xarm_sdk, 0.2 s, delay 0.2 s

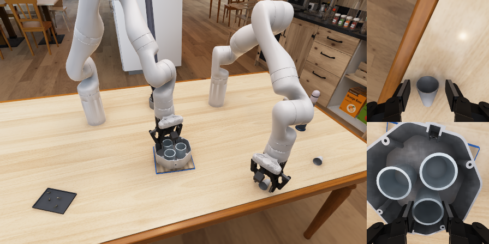R 379 -34 827, -1 5 -100, 16 -99 -5, 43. L 646 265 794, 0 0 -100, -89 -45 0, 54. Camera 1028 -170 1438, -76 24 -61, 28 96 2
right.set_servo_cartesian([379.3, -34.1, 827.0, -177.2, 0.1, 9.3])
right.set_gripper_position(430)
left.set_servo_cartesian([646.0, 265.1, 793.5, -179.8, 0.2, -63.1])
left.set_gripper_position(539)

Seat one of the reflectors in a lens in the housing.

right.set_servo_cartesian([380.0, -32.1, 823.7, -180.0, 0.1, 9.4])
right.set_gripper_position(296)
left.set_servo_cartesian([646.7, 265.5, 793.6, -179.8, 0.1, -63.2])
